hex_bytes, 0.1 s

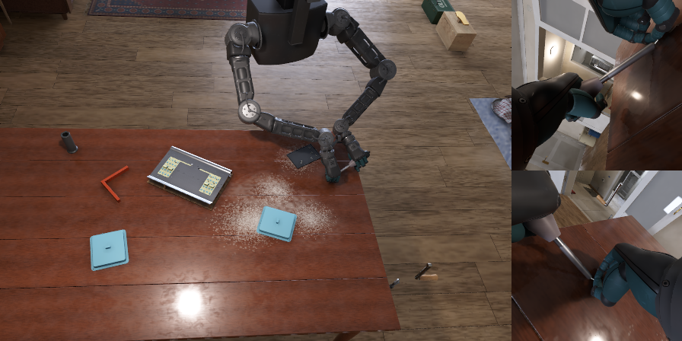R 465 1424 1024, 1 100 0, 42 0 -91, 0, tips 17 41 106, 19 50 107, 7 45 62, -10 43 56. L 620 1395 1073, 57 73 -37, -8 50 86, 0, tips 36 -63 103, 20 -35 71, 6 -34 70, -9 -31 65. Base. Camera 1419, 6 80 59, 100 -8 0

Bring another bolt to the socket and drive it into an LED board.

800800800800800800FFF80080080080080080080080080080080080080B7FF7FF800800800FFF800800800800800800800800800800800800800800800
